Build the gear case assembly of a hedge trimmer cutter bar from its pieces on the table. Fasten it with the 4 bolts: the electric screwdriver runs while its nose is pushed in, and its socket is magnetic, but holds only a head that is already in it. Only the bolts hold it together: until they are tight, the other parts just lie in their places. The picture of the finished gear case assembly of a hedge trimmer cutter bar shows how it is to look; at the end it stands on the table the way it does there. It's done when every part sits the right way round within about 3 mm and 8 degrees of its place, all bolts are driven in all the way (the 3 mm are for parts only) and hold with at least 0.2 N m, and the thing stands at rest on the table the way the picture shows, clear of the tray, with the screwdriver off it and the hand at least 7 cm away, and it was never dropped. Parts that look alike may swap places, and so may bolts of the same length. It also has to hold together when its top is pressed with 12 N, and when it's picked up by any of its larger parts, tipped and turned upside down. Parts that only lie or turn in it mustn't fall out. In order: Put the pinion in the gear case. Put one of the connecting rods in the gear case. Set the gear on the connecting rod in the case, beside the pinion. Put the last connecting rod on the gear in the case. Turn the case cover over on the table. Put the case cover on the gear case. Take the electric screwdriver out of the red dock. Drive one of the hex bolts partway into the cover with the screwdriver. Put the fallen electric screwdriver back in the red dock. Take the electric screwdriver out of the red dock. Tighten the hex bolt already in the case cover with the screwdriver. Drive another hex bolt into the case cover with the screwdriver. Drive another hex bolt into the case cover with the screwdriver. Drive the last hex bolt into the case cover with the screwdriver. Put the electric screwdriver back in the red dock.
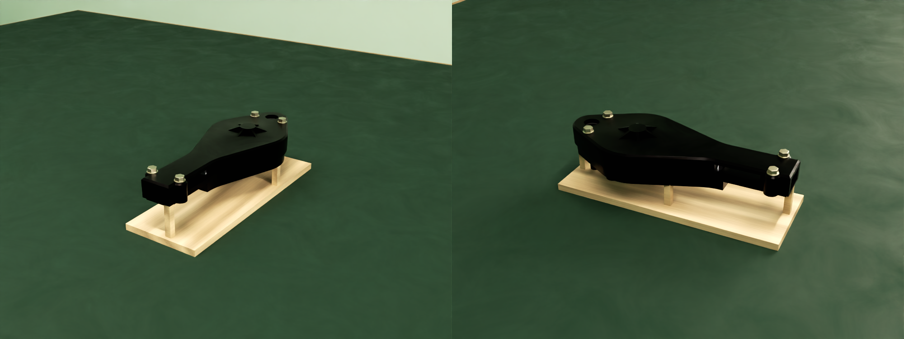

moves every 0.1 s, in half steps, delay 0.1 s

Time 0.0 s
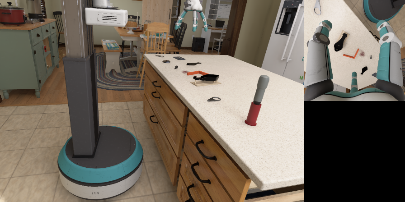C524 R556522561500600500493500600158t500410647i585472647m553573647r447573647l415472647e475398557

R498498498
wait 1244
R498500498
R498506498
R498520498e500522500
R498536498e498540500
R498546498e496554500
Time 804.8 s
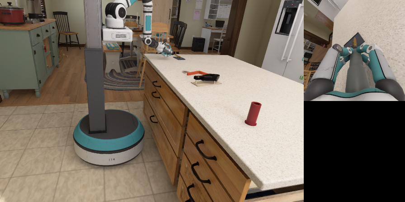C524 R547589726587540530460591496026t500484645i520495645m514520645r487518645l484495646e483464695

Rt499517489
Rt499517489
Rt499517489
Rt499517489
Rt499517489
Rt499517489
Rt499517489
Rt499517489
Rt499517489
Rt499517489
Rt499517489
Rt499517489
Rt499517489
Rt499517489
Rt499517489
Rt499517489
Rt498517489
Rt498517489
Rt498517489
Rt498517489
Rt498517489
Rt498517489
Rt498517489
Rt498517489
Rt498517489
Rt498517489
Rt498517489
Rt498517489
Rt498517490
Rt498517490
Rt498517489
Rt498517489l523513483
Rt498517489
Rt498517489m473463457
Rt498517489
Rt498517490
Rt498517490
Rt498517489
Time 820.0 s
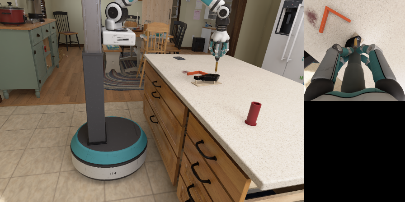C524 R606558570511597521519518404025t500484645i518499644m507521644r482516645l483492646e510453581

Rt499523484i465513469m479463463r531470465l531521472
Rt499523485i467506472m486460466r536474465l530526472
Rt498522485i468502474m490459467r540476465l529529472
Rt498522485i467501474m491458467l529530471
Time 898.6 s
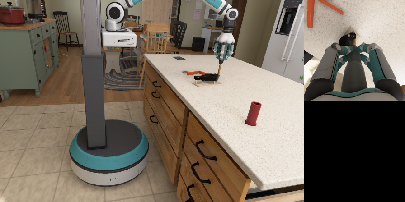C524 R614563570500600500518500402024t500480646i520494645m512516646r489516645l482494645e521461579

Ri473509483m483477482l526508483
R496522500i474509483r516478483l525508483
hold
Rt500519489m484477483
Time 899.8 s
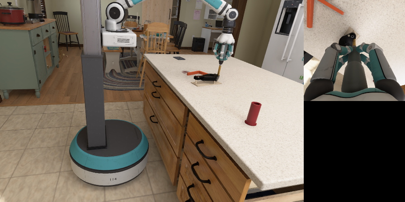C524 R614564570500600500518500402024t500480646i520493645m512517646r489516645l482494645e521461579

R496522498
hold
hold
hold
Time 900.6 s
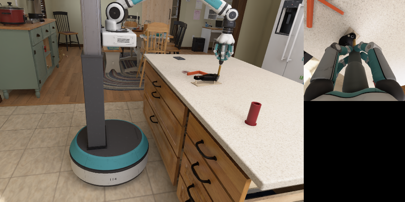C524 R615564570500600501519500402025t500479646i518488645m517512645r496519644l482501644e521461579

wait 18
R496526500t500510495i488507493m489490493r505487493l513500494
Rt500501500i499500500m500499500r500499500l501500500
Rt500499500i501500500m500501500r500501500l499500500
Rm500501500
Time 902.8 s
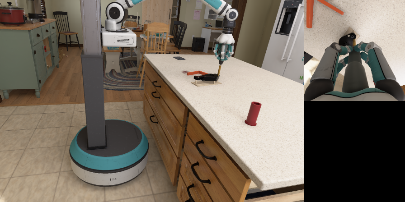C524 R615564570501600500518500402027t500478647i519487645m518513646r496520645l480502644e522461579

Rt500499500i501500500m500501500r499500500l500499500
R494524498i501500500l500499500
Rt500495500i505499500m502505500r496503500l496497500
Rt500490499i511500500m503511500r490507500l490493501
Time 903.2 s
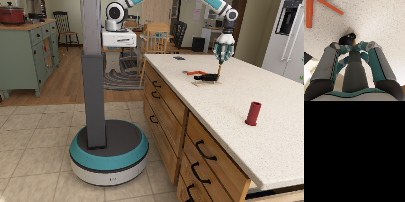C524 R615564570501600500518500402030t500477647i520487645m519514646r495522645l479502644e521461579

Rt500487499i513501501m503514500r485509501l486488501
Rt500492500i510502501m502511501r488506501l490490502
Ri505502501m500506501r493502501
Rl499498501
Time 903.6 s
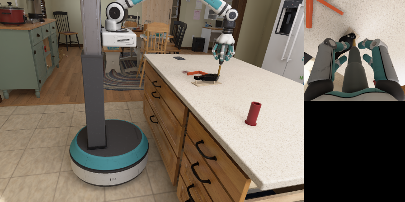C524 R615564570501600501518500402053t500465646i532488646m521527646r481529646l467491646e521461579

R494518500
R494510500
R494500500
R494490500500500502500
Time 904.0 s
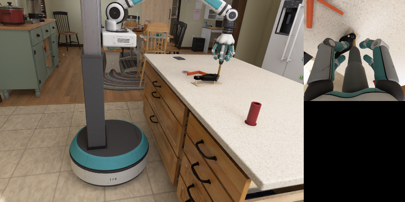C524 R614564570500600501518501402054t500465647i533489646m521528647r480528646l467490646e521461579

R494488500
hold
hold
hold
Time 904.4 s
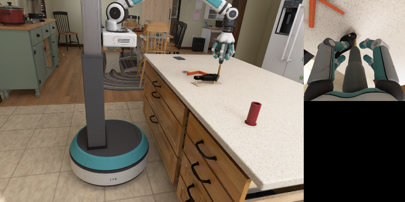C524 R614562571500600501518501402054t500465647i533489646m521528647r480528646l467490646e521460579

hold
hold
hold
Rm499500500r499500500
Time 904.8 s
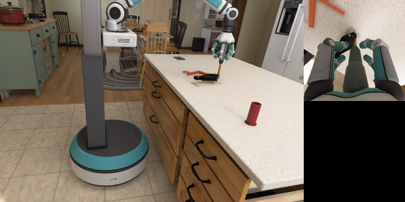C524 R614562571500600501518501402054t500465647i533489646m521528647r480528646l467490646e521460579

Rt500504500i497502500m497497500r501497500l504501500
Rt500505500i496502500m497496500r502497500
Rt500505500i496502500m497496500l504501500
Rt500505500i496501500m497496500r502497500l504501500
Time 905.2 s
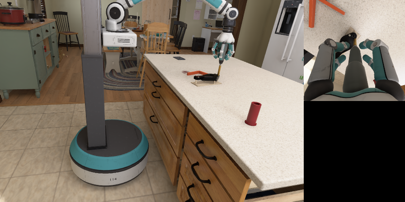C524 R614562571500600501518501402048t500468647i530490646m518525647r481526646l469491646e521460579

Rt500505500i496501500m497496500r502497500l504501500
Rt500505500i496501500m497496500l504501500
Rt500505500i495501500m497496500r502497500l504501500
Rt500505500i495501500m497496500r502497500l504501500
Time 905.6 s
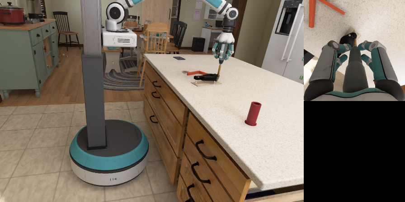C524 R614562571500600501518501402038t500474647i526492647m515521647r483523646l474492646e521460579

Rt500505500i495501500m497496500r502497500l504501500
Rt500505500i495502500m497495500r502497501l505501500
Rt500499500i495502500m500499499r502497500
Rt500499500i500501500r503496500l505501500
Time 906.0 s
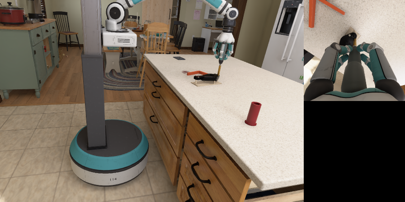C524 R614562571500600501518501402031t500478647i522493647m513519648r485520647l478493647e521460579

Rr503496500l502501500
Ri501500499r503496500l500500499
Rt500510495i485505493m492489494r507491494l512504493
Rt500522488i469510481m482476482r516477482l528510481
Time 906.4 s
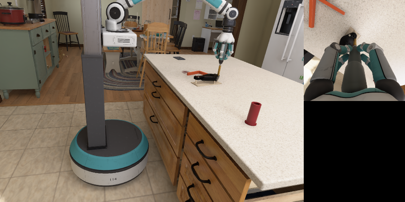C524 R614562571500600501518501402030t500477647i523493647m514519647r487518647l479493647e521460579

Rt500531479i458514466m475466468r523468467l539513468
Rt500530478i458514464m476466466r524467465l539513466
Rr524468466
Rt500529479i459513465
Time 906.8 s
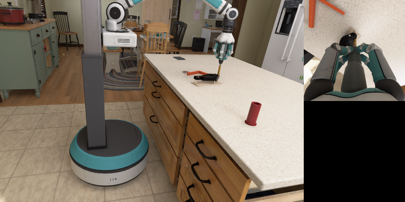C524 R614563571500600501519501402025t500480645i520494646m511518646r488516646l482494645e521460579

R498494498500498500500
R498488498500494500500
R498482498500494500500
R496478496498494500500l538514467
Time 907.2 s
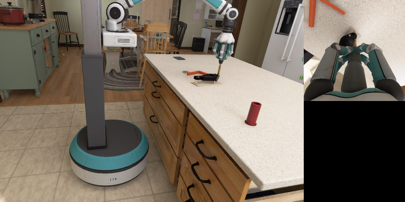C524 R614562570500600501521501402025t500481645i520494646m511518646r488516646l482494645e520459579

R496472494m478465467
R496464492500498500500
R495462490
R494472492m478465466
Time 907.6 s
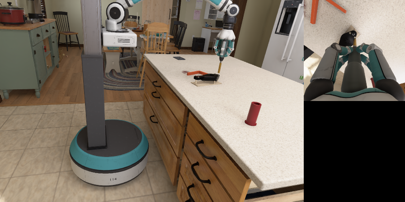C524 R614556569500600500524501403025t500481645i520494646m511518646r488516646l482494645e518457578

R496482496r525469467
hold
hold
Rl538514467
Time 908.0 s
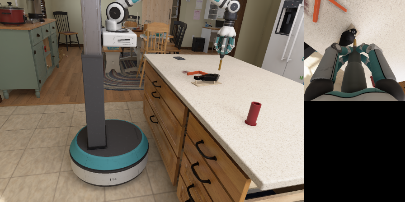C524 R613553568499600501524501403025t500481645i520494646m511518646r488516646l482494645e518456578

Rm478464466
hold
hold
Ri459513464
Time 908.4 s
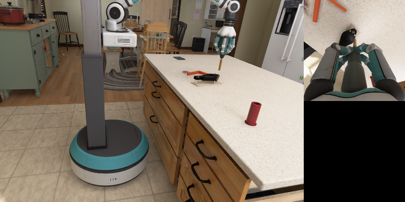C524 R613553568499600500524501403025t500481645i520494646m512518646r488516646l482494645e518456578

Rt499528480
Rl538514467
Rt499528480i459514464
Rt499528480
Rt499528480
Rt499528480r525469467
Rt499528480
Rt499528480
Rt499528480
Rt499528480m478464465
Rt499528480
Rt499528480
Rt499528480
Rt499528480
Rt499528480
Rt499528480
Rt499528480
Rt499528480
Rt499528480l538515467
Rt499528480
Rt499528480
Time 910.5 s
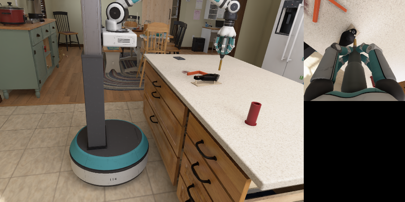C524 R613553568499600500524501403025t500481645i520494646m512517646r488517646l482495645e518456578

Rt499528480i459515463m478464465l538514467
Rt499528481
Rt499528481r524469468
Rt499528481
Rt499528481
Rt499528480
Rt499528480
Rt499528481
Rt499528481
Rt499528481
Rt499528481
Rt499528481
Rt499528481i459515463
Rt499528481
Rt499528481
Rt499528481m478464464
Rt499528481
Rt499528481
Rt499528481
Rt499528481
Rt499528481
Rt499528481
Rt499528481
Rt499528481i459516462
Rt499528481
Rt499528481
Rt499528481l538513467
Rt499527481
Rt499527481
Rt499528481
Rt499528481
Rt499527481
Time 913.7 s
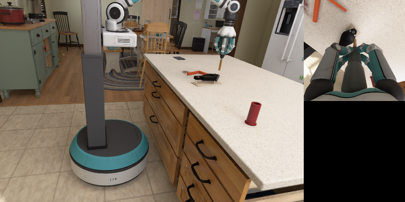C524 R613553568499600500524501403025t500481645i520494646m512517646r488517646l482495645e518456578

Rt499527481l538514468
Rt499527481
Rt499527481
Rt498527481
Rt498527481
Rt498527482r524469469
Rt498527482
Rt498527482
Rt498527482
Rt498527482
Rt498527482
Rt498527482
Rt498527482
Rt498527482
Rt498527482
Rt498527481m477463463
Rt498527481
Rt498527482
Rt498527481r525470469
Rt498527481
Rt498527481
Rt498527481i458515461
Rt498527481
Rt498527481
Rt498527481
Rt498527481
Rt498527482
Rt498527482
Rt498527482
Rt498527482
Rt498527482
Rt498527482
Rt498527482
Rt498527482
Rt498527482r524470470
Rt498527482
Rt498527482
Rt498527482
Rt498527482
Rt498527482
Rt498527482
R496496506t498527482
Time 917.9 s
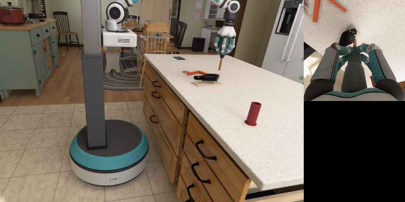C524 R613553568499600500524501403025t500481645i520494646m512517646r489517646l482495645e518456578

R493496516500502500500t498527482
R488498537t498527482
R483500559500504500500t498527482
R480502579500506500500t498527482l538513467
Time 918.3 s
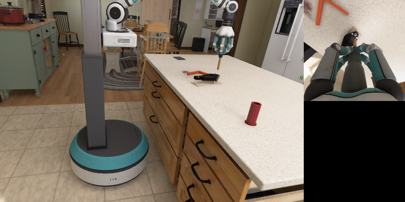C524 R611554576499600501522501402025t500481645i520494646m512517646r489517646l482495645e516454582

R481504593500508500500t498527482
R479504599500508500500t498527482
R475504600502506500500t498527482
R473500598502506500500t498527482m477463462
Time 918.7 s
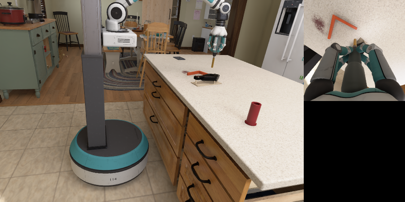C524 R607556597499600501516501401025t500481645i520494646m512517646r489517646l482495645e514451591

R473498598500508500500t498527482i458516460
R473500600500508500500t498527482
R471504600502508500500t498527482
R469504596502508500500t498527482
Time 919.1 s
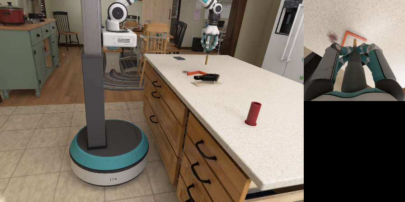C524 R601557620499600501510501401025t500481645i520494646m512517646r489517646l482495645e512450600

R469502592500506500500t498527482
R471502594500506500500t498526482
R475504596502508500500t498526482
R473502596502508500500t498526482
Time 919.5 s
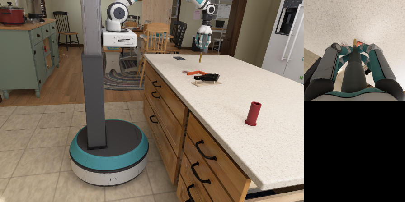C524 R595558641499600501505501400025t500481645i520494646m512517646r489517646l482495645e510451609

R469500594502506500500t498526482
R467500596502506500500t498526482
R469502600500508500500t498526482
R474504602500508500500t498526482
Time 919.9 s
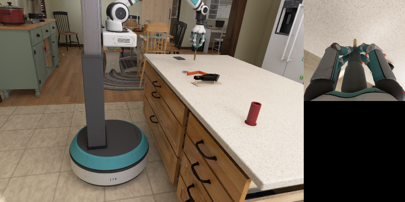C524 R589559663499600501499501400025t500481645i520494646m512517646r489517646l482495645e508453618

R477502599502508500500t498526482
R477502597502508500500t498526483
R475504598502506500500t498526483
R477502591502506500500t498526483
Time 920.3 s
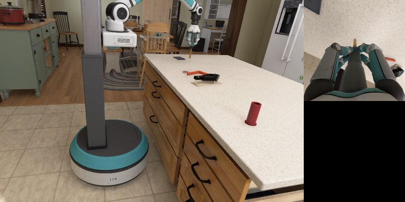C524 R584561685499600501494501400025t500481645i520494646m512517646r489517646l482495645e507461629

R480498579500506500500t498526483
R485496557t498526483
R490496535502502500500t498526483
R495494514t498526483r524470471
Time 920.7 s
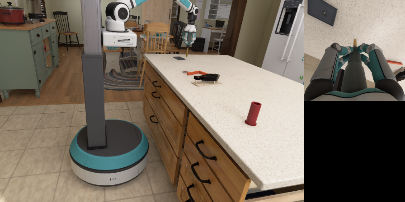C524 R581562699499600501491501400025t500481645i520494646m512517646r489517646l482495645e507467636

Rt498526483
Rt498526483
Rt498526483
Rt498526483
Rt498526483
Rt498526483 B500504500
